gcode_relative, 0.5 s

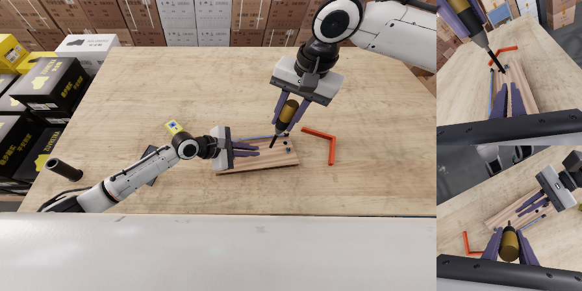R 446 -177 215, 0 0 -100, 55 84 0, 34. L 432 -122 72, 23 -82 -52, -95 -9 -29, 9. Base. Camera 139 1 593, 52 1 -86, 1 -100 0

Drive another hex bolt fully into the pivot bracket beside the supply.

T1 G91 G1 X1.6 Y42.5 Z-3.9 A0.3 B0.0 C-38.1 S24.3
T2 G91 G1 X-13.6 Y80.4 Z10.7 A23.3 B-21.7 C-28.0 S9.5
